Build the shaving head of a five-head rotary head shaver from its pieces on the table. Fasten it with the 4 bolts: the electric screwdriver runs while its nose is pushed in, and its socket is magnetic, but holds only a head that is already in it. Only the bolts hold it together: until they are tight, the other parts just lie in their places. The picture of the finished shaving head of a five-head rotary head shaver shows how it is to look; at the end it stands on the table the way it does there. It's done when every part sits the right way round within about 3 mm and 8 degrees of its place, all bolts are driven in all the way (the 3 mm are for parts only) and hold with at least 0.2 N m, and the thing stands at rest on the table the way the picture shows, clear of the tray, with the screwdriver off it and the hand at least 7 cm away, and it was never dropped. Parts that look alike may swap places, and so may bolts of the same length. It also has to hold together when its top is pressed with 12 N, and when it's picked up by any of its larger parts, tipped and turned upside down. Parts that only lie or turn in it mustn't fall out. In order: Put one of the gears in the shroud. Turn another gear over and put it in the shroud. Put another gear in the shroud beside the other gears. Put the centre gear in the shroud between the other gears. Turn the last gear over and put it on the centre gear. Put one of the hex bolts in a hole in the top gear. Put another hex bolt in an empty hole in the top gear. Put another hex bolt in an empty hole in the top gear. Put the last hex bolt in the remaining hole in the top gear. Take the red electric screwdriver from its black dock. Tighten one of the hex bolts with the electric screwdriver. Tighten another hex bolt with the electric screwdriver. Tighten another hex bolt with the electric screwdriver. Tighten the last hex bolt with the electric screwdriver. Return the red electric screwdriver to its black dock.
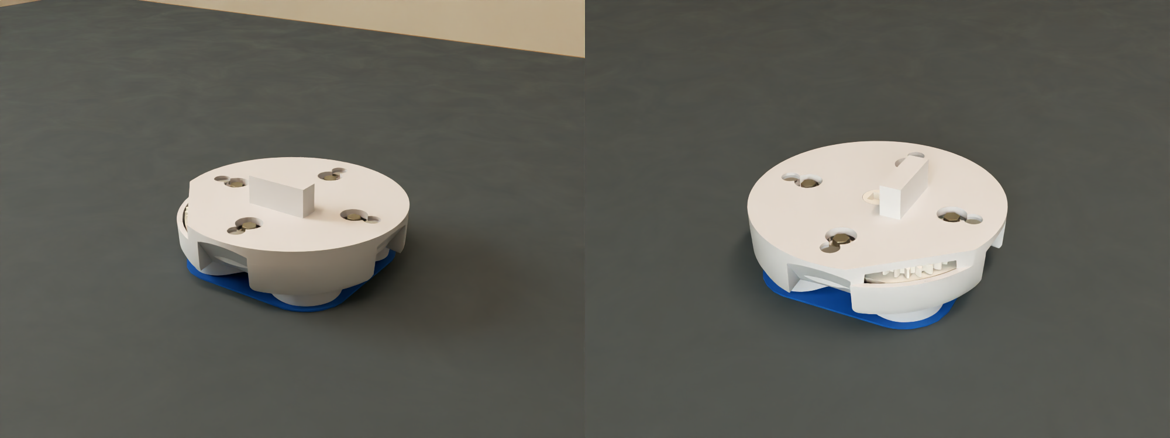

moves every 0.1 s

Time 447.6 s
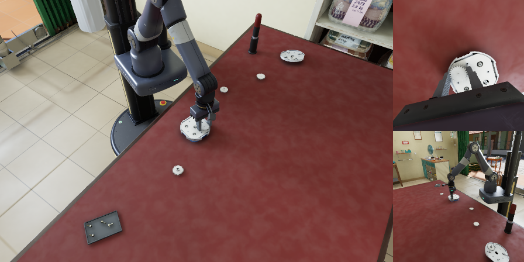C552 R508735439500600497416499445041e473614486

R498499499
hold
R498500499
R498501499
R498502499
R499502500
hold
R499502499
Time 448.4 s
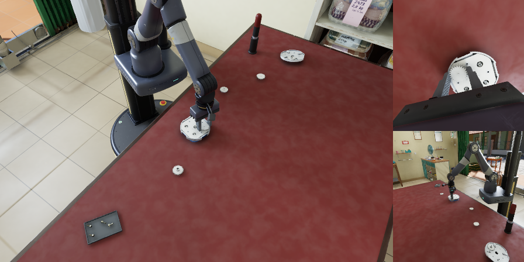C552 R508735439501600498416499446041e473614486

R500502499
R501502500
R502502499
R502501498
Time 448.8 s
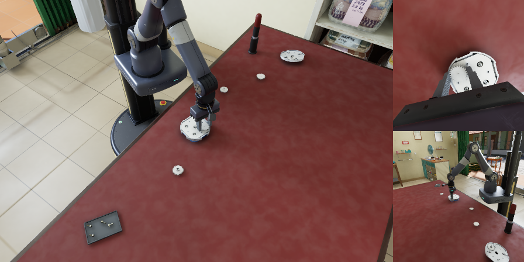C552 R508735439500600498416499446041e474614486

R503501498
R504501498
hold
R502501498499500499500
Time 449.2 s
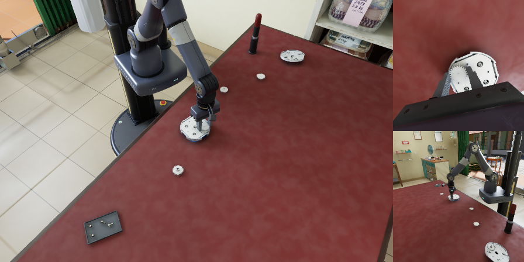C552 R508735439499600498416498446041e474614485

R501501499500500500500
R500501500500500501500
R499500500
R498499501
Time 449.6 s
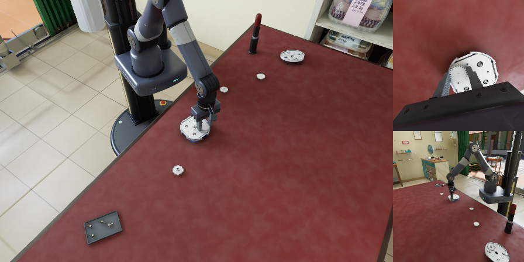C552 R508735439498600498416497446041e474614486

R498498501
R498499501
R498501501
R498502501
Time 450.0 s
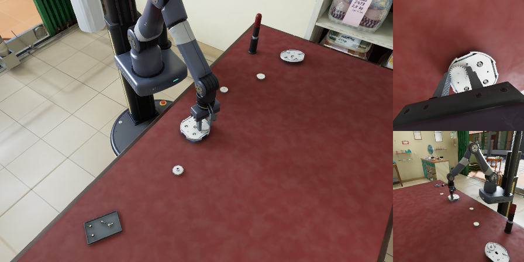C552 R508735439499600498416497446041e474614486

R498502501
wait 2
R498502500
hold
R498502499
R498502498
R497502497
hold
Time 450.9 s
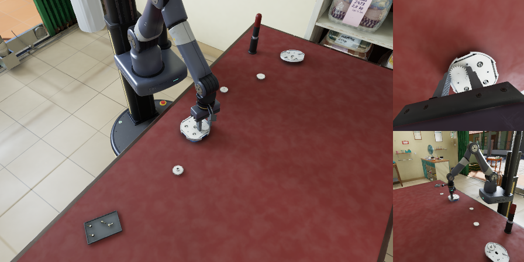C552 R508735439499600499416498445041e474614485

R496502496
R497501496
R497500497
R498498498
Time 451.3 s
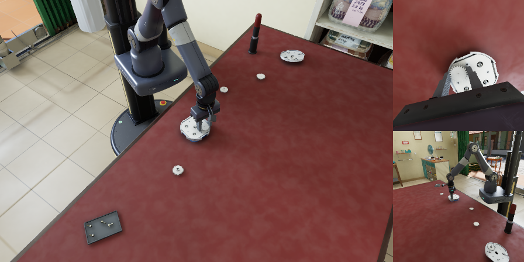C552 R508735439499600499416499446041e474614485

R499498500
R500500501
R500501501
R500502500
